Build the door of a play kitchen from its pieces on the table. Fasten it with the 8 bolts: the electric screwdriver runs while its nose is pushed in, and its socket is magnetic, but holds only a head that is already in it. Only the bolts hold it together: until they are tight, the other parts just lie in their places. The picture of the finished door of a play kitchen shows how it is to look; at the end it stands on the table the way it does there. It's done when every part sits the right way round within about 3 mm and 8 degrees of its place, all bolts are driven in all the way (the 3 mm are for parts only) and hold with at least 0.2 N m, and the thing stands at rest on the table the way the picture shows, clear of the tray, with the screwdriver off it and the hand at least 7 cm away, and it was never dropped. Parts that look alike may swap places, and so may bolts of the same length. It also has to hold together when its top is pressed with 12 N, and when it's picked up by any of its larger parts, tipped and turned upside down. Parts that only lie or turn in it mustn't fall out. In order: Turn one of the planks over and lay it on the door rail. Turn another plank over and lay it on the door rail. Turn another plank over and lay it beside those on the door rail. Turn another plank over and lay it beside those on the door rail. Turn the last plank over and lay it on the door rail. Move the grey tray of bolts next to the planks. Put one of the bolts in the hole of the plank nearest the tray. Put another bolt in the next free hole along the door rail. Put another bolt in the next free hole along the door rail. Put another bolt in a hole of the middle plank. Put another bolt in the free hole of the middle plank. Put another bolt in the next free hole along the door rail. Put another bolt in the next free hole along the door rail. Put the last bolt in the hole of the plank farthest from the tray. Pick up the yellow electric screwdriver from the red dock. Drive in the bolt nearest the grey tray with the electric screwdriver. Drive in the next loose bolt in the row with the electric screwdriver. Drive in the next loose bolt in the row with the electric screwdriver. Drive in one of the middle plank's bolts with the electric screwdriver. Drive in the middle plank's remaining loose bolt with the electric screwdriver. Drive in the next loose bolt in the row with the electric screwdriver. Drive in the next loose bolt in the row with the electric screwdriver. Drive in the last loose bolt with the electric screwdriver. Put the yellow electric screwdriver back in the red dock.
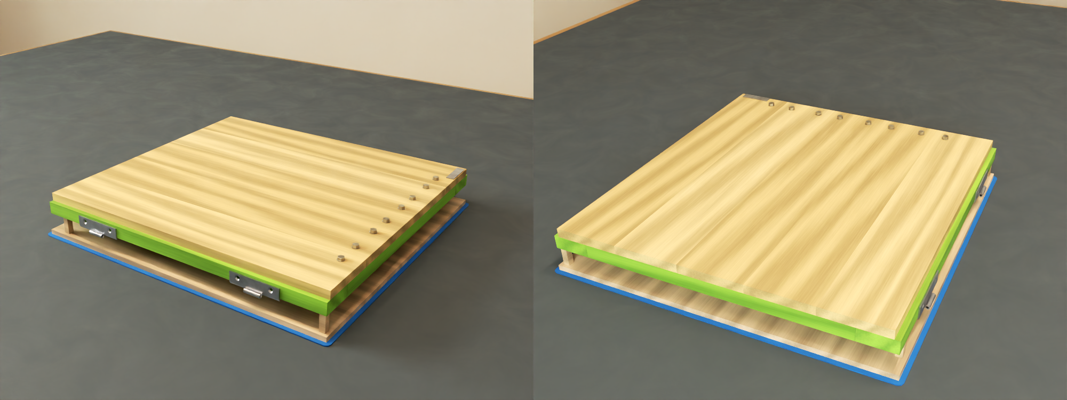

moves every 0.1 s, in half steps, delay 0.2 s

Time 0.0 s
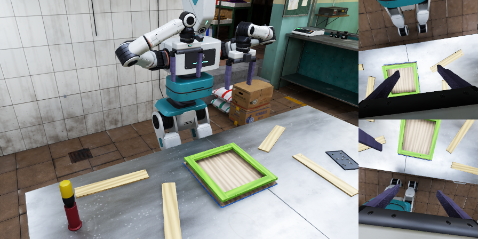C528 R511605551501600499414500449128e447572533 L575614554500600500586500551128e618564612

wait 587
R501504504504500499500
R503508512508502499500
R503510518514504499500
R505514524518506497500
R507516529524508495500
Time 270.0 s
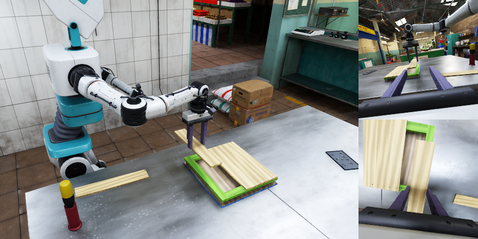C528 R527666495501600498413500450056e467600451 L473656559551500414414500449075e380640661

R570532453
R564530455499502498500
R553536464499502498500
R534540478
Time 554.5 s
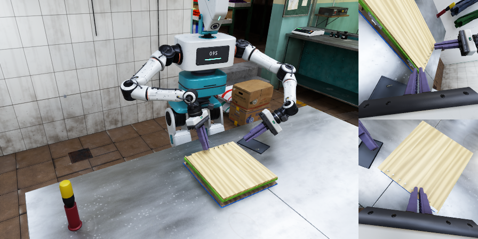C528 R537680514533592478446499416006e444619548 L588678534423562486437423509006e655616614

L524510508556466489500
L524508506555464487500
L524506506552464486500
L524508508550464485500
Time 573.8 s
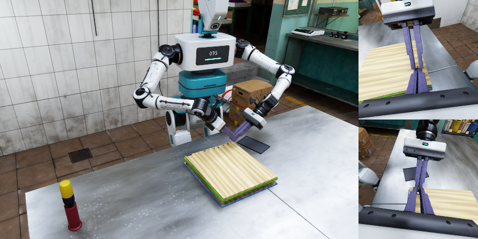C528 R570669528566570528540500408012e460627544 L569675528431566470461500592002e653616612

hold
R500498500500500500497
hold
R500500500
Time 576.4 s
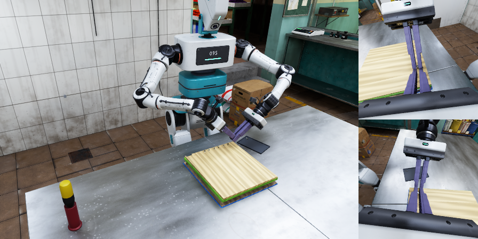C528 R570667528566570528540500408006e460627544 L571674529431566470461500592008e654616612

R473504487500520504500 L521484511502500499500
R451516479500536504500 L513494512508498499500
R433522471498548505500 L510502513519492499500
R422524466498556505500 L511510522534484499500
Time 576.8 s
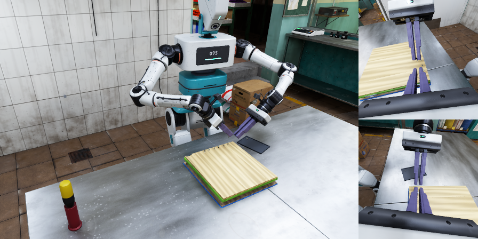C528 R564667525567572517525500403006e452625547 L575671531431567471460498592008e657613615

R419522463499560503500e414468545 L515514528545480499500
R417520464500560500500 L520516533551476497500
R417520464499558496500 L520514535554474494500
R421522462498554494500 L520514535553472492500
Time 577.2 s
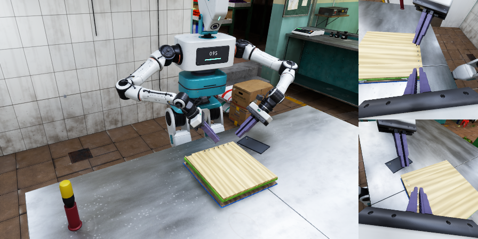C528 R546672517567573486481499402006e433619557 L578673537435574484447471580008e657609613

R432522469499546492500 L521516537552470490500e490470480
R453520478500534494500 L525516537553470488500
R472520489499520496500 L525512535552470484500
R490516495 L523514536549468483500
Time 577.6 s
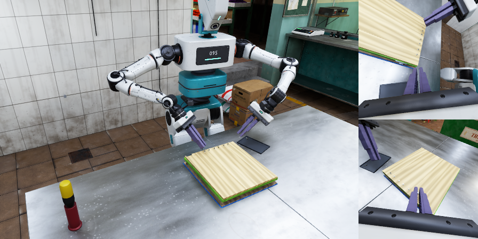C528 R531676511561570463449499414006e424613565 L583676544443582501429449549008e655603609

R497508497 L521512537548468479500
L522512539547468477500
R500502500 L521514537544466476500
L521514537543466472500
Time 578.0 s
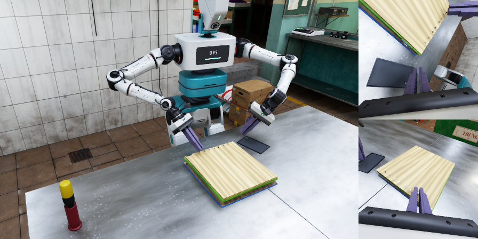C528 R530678510561569460446499416006e423614566 L588679552453586520414450511008e651599604

L521512537542468470500
R500500500500502500500 L523512536539468467500
L524512534536468466500
L523512532532470468500
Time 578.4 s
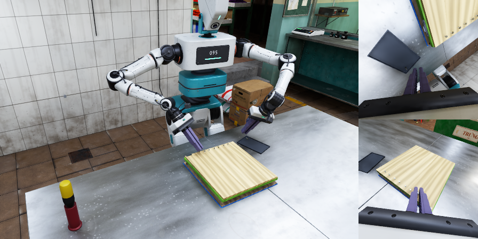C528 R530678510560569460445499416006e423614566 L593682560465586536407473475008e647597600

L519512527528476474500
L511510517519484482500
L506508509509492490500
hold
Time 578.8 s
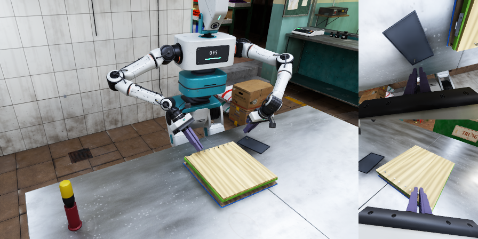C528 R530678510560569460445499416006e423614566 L597685566474584548411498454008e643597596

hold
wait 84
R500502500 L500506500
R498506501 L500516500
R498508501 L503528501
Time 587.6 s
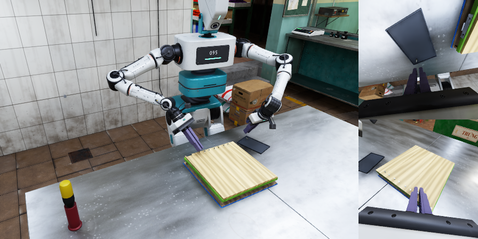C528 R530678510560569460445499416006e423614566 L597685566474584549411500454008e643597596

R500506500 L503536501
R502506499 L503532501
R500506500 L500524500
R500504500 L502514499
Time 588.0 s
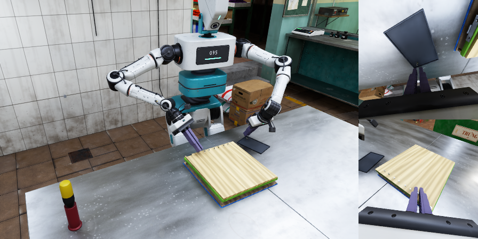C528 R530680510560569460445499416006e423615566 L597691566475583549411500454008e641601595

R500504500 L500508500
R501506502
R500506500
R500504500
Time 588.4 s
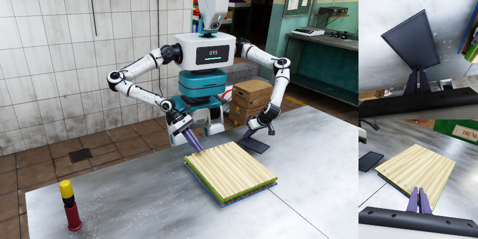C528 R530681510560569460445499416006e424615567 L598694566474584549411500454008e641602595

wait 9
L500504500500500500497
R500504500
R501508502500500500506
R501508502
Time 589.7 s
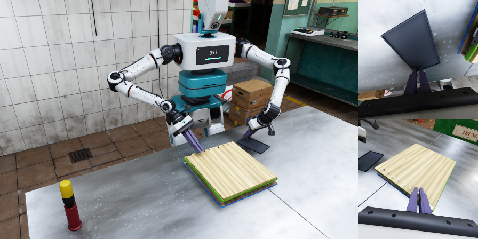C528 R530681510560569460445499416006e424616567 L598694566474583549411500454008e641602595

L500504500500500500497
hold
hold
L500504500500500500506
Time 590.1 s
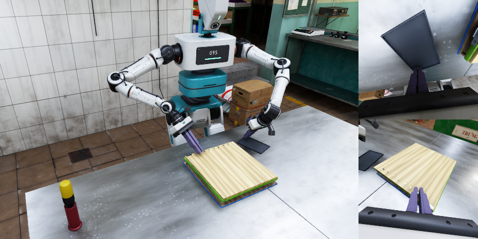C528 R530683510560569460445499416006e424616567 L598694566474583549411500454001e640602595

hold
R500500500
hold
hold
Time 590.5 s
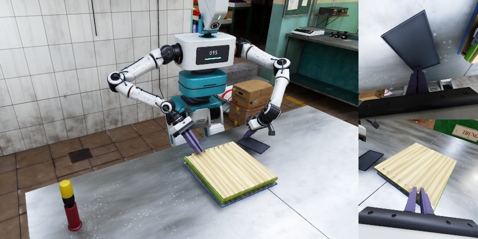C528 R530683511560569460445499416012e424616567 L598694566474583549411500454002e640603595

hold
hold
hold
R500494500
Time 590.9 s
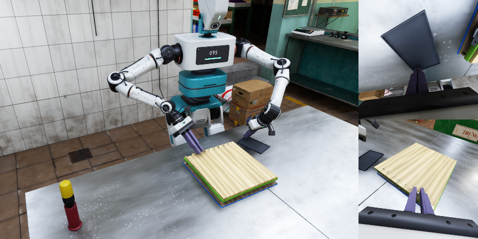C528 R530683511560569460445499416012e424616567 L598694566474583549411500454002e640603595

R500486500
R500482500
R500480500
R505480502501496502500 L500492500e504484499
